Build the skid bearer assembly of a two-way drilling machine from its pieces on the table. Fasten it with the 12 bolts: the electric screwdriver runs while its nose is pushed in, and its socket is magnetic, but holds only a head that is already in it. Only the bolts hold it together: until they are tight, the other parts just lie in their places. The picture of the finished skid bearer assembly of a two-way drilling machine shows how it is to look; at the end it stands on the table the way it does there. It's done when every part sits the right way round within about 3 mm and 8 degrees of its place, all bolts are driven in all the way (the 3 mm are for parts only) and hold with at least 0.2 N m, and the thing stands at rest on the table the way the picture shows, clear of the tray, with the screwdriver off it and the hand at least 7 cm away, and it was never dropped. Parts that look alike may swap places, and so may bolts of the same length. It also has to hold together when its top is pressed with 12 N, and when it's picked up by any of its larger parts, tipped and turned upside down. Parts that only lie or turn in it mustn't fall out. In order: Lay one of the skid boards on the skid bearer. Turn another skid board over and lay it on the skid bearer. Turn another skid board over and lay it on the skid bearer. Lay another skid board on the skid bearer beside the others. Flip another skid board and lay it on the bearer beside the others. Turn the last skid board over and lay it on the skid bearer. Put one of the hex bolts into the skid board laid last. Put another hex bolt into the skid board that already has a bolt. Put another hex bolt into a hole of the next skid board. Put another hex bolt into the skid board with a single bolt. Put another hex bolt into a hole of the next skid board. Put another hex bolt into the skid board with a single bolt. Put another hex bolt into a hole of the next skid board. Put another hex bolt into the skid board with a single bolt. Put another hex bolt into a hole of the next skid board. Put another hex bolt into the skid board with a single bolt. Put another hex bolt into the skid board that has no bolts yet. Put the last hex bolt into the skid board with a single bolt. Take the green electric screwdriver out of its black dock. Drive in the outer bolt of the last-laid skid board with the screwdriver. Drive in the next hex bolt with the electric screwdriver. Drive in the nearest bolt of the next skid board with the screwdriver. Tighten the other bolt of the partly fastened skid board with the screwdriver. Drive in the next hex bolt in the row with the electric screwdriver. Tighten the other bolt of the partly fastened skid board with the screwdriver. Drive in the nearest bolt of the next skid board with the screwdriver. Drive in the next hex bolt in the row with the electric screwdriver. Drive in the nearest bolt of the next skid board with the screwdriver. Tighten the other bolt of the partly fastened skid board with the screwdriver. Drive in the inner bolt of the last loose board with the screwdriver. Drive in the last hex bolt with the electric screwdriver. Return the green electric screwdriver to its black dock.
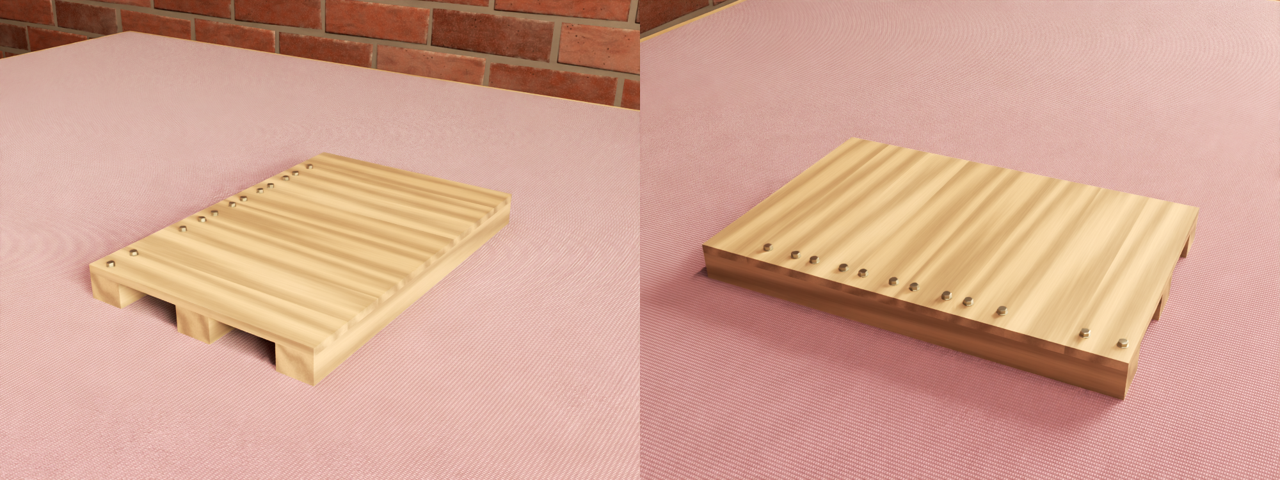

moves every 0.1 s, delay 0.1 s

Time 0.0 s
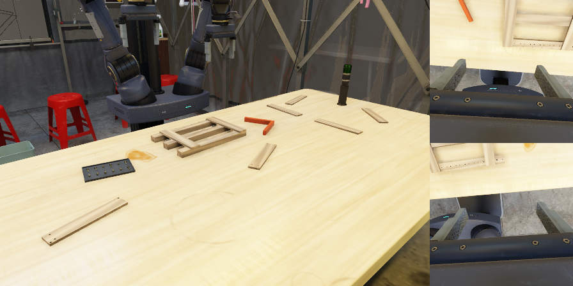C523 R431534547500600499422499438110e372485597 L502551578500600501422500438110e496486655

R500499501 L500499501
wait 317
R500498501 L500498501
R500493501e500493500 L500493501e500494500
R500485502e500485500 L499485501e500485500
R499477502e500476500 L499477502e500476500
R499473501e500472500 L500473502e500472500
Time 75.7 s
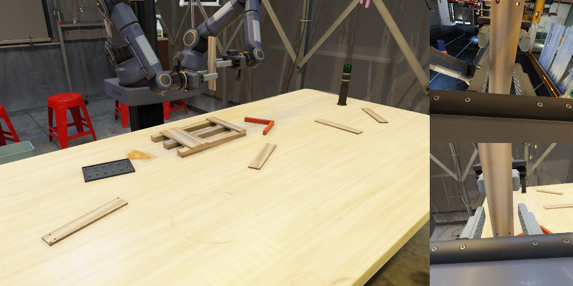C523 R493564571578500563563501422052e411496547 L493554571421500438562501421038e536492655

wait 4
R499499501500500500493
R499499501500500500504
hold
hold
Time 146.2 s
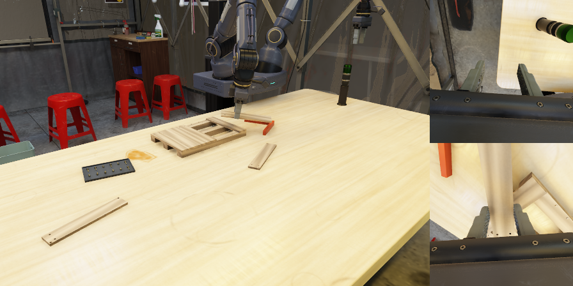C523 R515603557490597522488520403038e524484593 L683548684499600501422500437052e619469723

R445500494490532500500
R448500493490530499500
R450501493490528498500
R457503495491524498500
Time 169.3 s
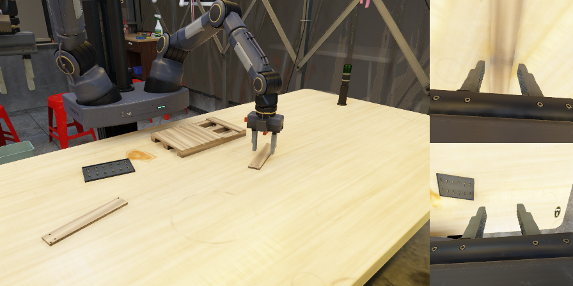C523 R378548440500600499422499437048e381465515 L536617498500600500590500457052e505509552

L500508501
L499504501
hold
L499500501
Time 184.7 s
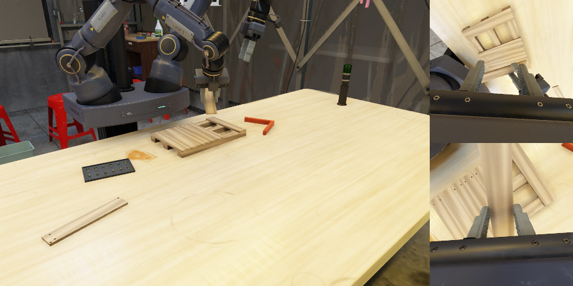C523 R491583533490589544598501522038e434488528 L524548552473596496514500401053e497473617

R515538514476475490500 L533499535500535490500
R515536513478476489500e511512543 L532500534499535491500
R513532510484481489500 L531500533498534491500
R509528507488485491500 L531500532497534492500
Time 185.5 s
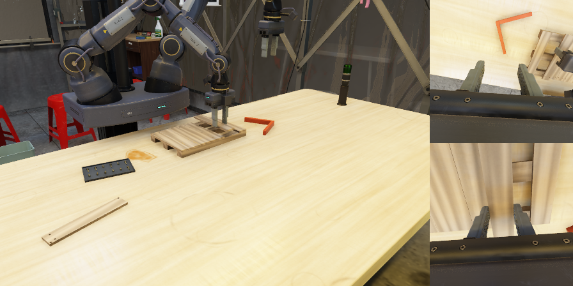C523 R500607541499600500577500564038e443497553 L550548578498600502428500430053e492471624

R499504500 L505499507499507498500
L501499503
L499500501500501500500
hold
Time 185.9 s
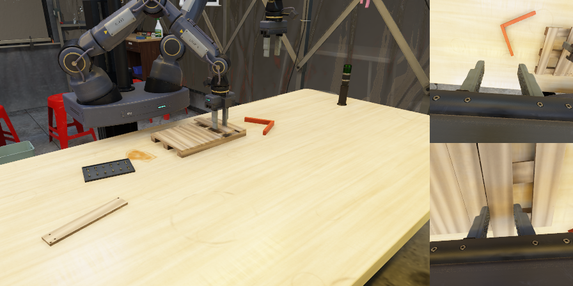C523 R500609541500600500577500564038e443498553 L553548580500600501422501437053e492471625

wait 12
R498500501
R496502502500499499500
R495505503e500501504
R495506503501499499500
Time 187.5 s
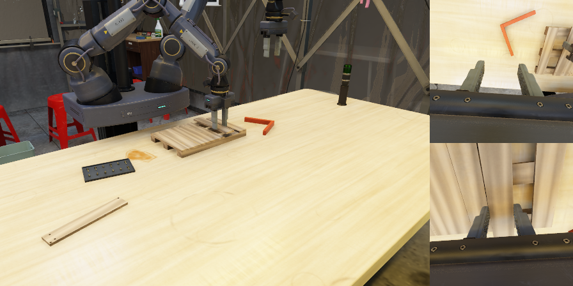C523 R500610541500600500577500564038e443498553 L553549580500600501422500438053e492471625

R495506503
R496504501
R497502500
R497501499
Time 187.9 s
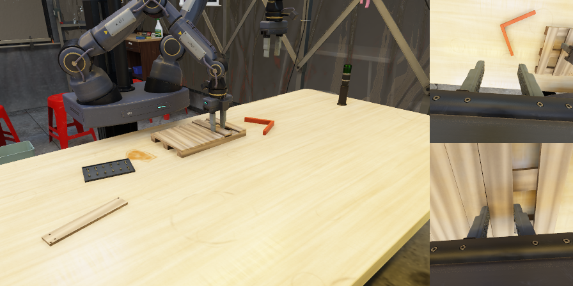C523 R498612542501600501576499565038e443498553 L553548580500600501422500438053e492471625

R497500498
hold
R498500499
hold
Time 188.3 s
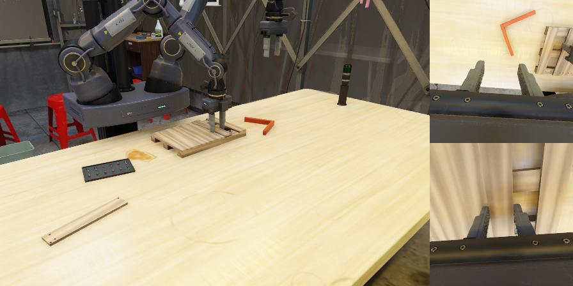C523 R498613542501600501576499565038e443498553 L553549580500600501422500438053e492471625

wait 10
R498500499500500500514
R498500499500500500510
hold
hold
R499499500
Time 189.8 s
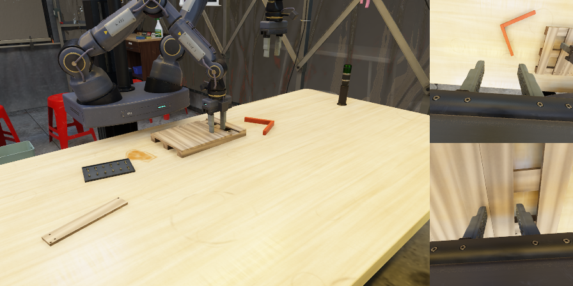C523 R498613541501600501576499565048e443498553 L553548580500600501422500438053e492471625

R499498501
R499496501
R500490500
R500484499
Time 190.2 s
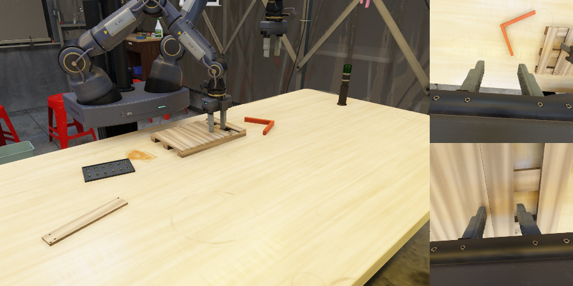C523 R498612541501600501576499565048e443498553 L553549580500600501422500438053e492471625

R501479499
R502477498e493491503
R501480498
R500485499
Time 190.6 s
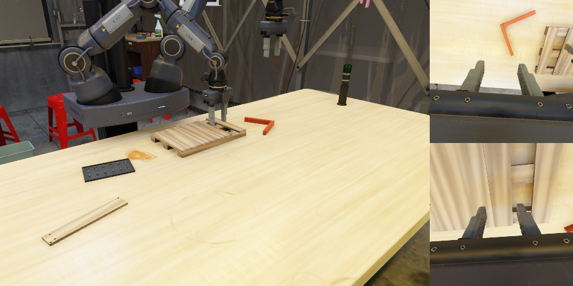C523 R499604541501600501576499565048e441494553 L553549580500600501422500438053e492471625

R500492499
hold
R499499500
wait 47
R498498500
R498496500500500500504
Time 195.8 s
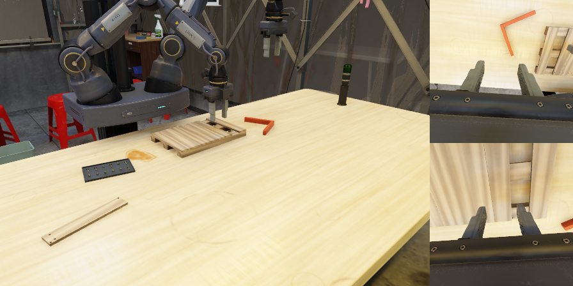C523 R499601540501600501576499565048e439492553 L553549580500600501422500438053e492471625

R498492500
R498489498499501500500
R494486492498503501500
R489484485497504502504
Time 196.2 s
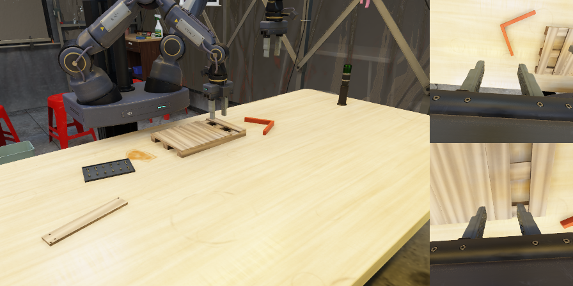C523 R499598540501600500577499564049e438491553 L553549580500600501422500438053e492471625

R482485474495506503500
R477488465493509504497
R472493459493511505500e495495500
R469496456493511505507
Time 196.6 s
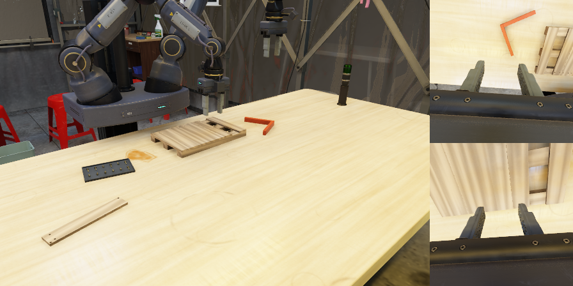C523 R492592530496600494582507557053e435487552 L553548580500600501422500438053e492471625

R469498455492511505500
R470499453492512504500
R470499452493512503500e502501492
R469498451493512503500
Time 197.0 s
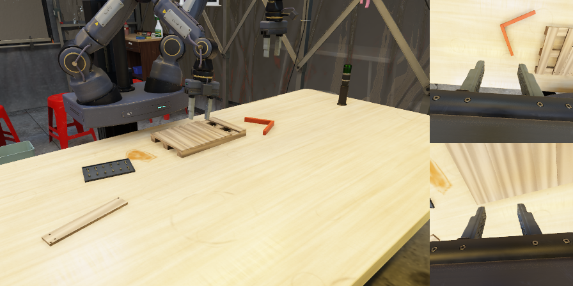C523 R480592511488598485589518541050e433485550 L553548580500600501422500438053e492472625

R469498452493512502500
R469499454494512501500e502501487
R468500454494512501500
R469499455495512500504
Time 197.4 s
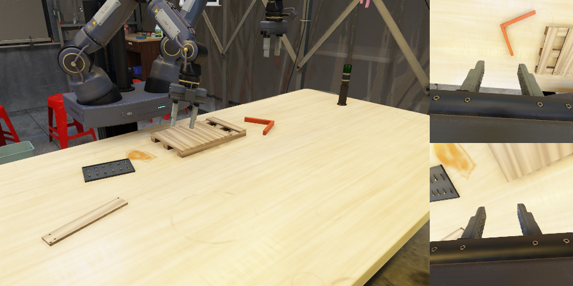C523 R467591491482596479595523523050e434485545 L553548580500600501422500438053e492471625

R469499454495513499500
R470499453495514498500e501504478
R470500454496513497500
R470500455497513497500
